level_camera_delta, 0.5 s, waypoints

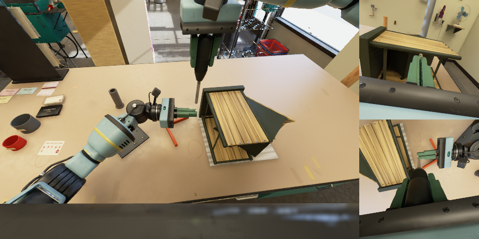R 58 191 342, -1 100 1, -99 0 -11, 36. L 52 392 337, 100 0 -2, -2 0 -100, 2. Base. Head 0 52. Camera 572, 0 79 62, 100 0 0

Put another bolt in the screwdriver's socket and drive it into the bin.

R500499500500500500490 L497467505500500500503 B500500500
